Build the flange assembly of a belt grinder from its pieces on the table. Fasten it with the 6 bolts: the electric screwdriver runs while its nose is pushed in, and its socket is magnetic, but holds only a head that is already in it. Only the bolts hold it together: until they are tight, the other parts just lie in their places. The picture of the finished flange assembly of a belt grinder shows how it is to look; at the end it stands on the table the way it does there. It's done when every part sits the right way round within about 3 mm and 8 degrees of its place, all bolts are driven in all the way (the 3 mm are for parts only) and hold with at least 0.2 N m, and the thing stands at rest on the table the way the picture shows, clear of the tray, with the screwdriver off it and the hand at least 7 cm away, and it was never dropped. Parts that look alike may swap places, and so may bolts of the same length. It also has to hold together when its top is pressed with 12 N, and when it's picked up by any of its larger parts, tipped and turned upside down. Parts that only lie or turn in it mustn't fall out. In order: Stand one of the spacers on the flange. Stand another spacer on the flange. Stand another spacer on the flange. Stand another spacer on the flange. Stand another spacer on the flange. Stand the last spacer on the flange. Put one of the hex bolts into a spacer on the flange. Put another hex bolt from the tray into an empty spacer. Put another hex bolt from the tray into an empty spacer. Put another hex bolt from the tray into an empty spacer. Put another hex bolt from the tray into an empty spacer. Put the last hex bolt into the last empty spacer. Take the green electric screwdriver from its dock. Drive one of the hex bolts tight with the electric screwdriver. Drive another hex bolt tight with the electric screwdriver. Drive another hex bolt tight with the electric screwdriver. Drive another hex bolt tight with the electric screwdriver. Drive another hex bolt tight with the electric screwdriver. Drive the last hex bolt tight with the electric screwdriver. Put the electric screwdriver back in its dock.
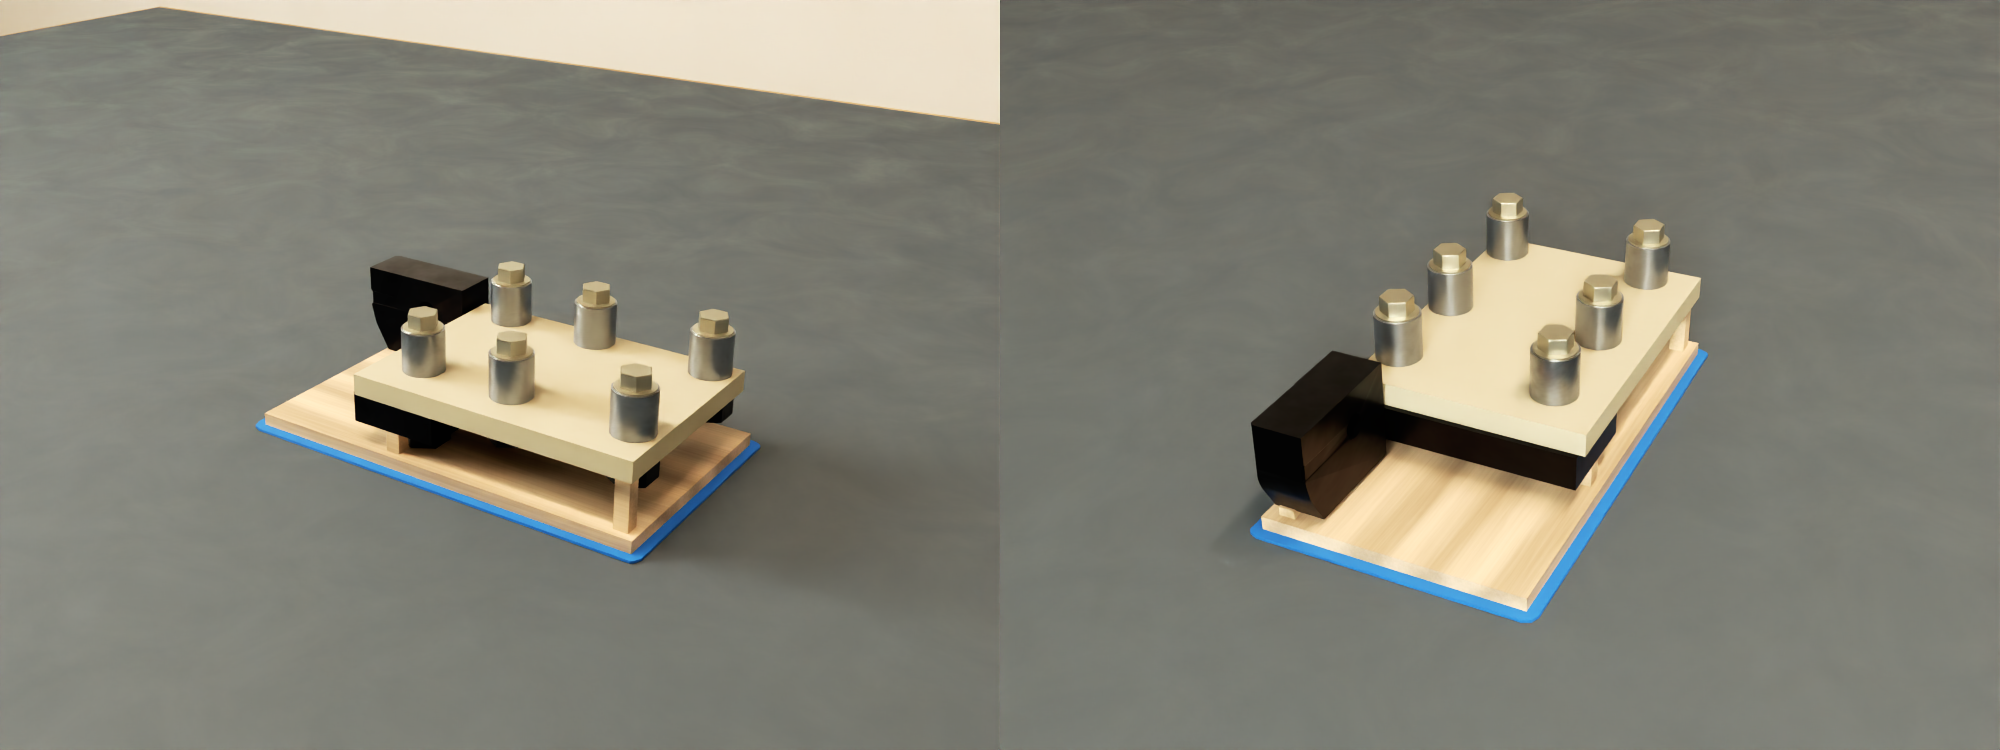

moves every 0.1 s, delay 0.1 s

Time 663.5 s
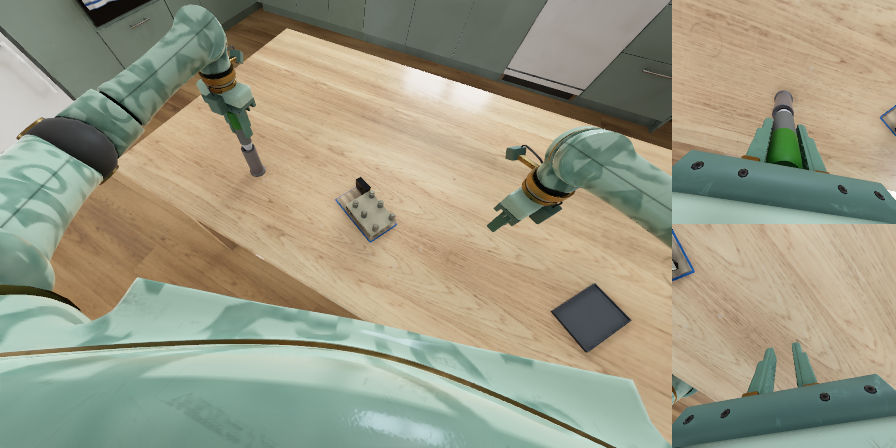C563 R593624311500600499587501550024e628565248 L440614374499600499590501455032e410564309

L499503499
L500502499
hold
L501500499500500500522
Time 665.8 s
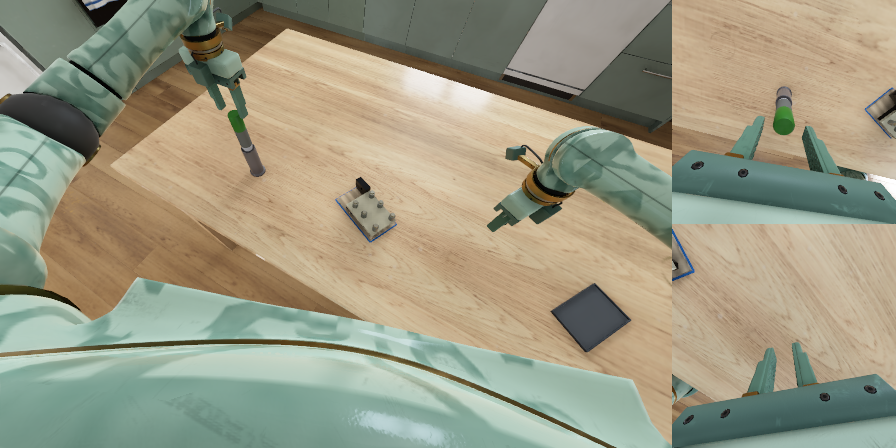C563 R593624311500600499587501550024e628565248 L440596374498600499590501455054e408556311

L500486500
hold
hold
hold
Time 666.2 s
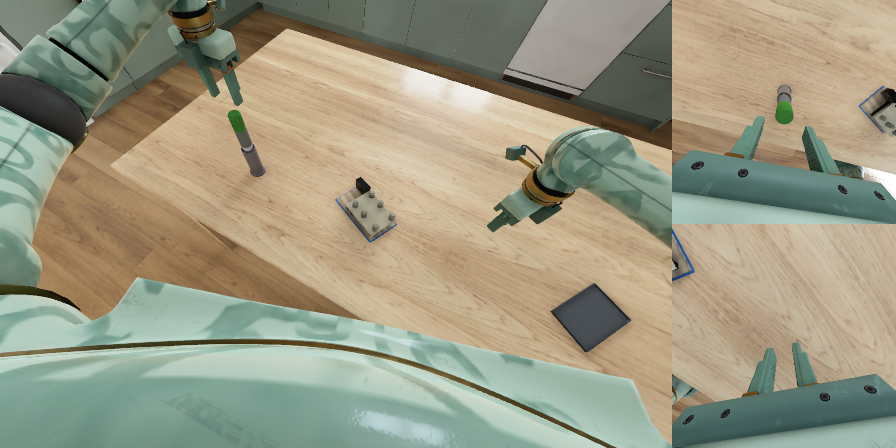C563 R593624311500600499587501550024e628565248 L440590374498600499590501455054e407552312

L499499499
hold
hold
hold
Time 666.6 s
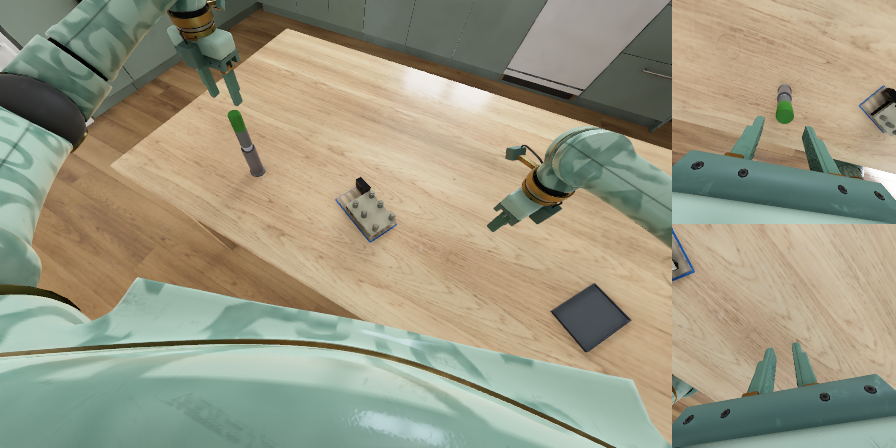C563 R593624311500600499587501550024e628565248 L440590374498600499590501455054e407552312

hold
hold
hold
hold
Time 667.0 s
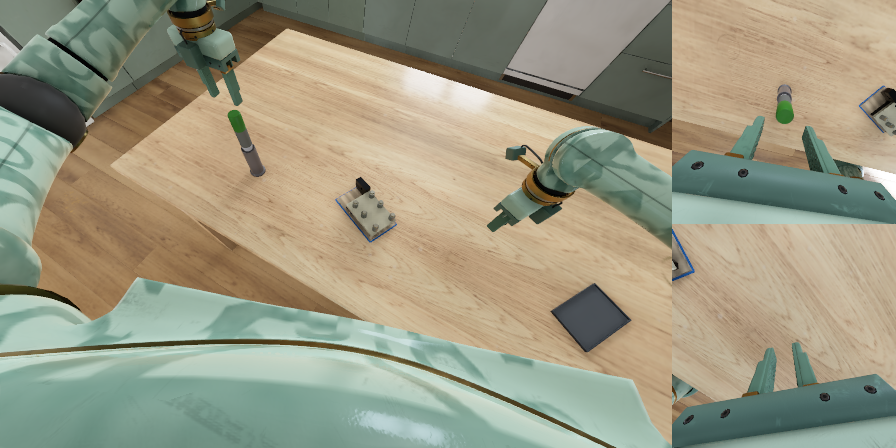C563 R593624311500600499587501550024e628565248 L440590374498600499590501456054e407552312

hold
hold
hold
hold
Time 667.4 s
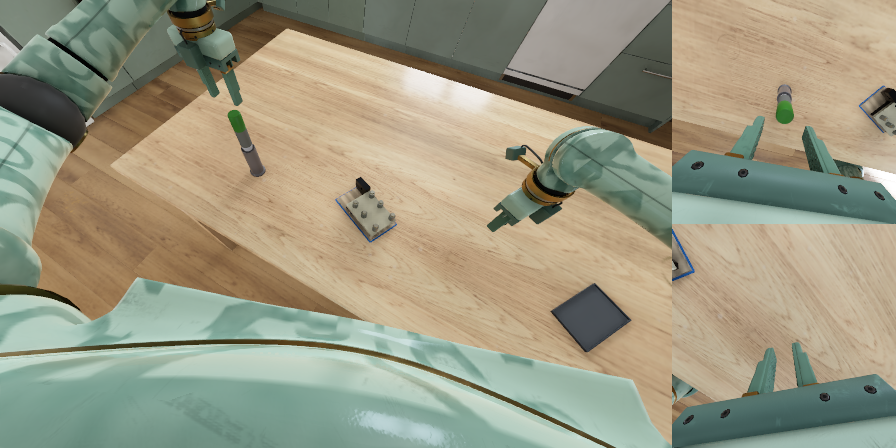C563 R593624311500600499587501550024e628565248 L440590374498600499590501456054e407552312

done
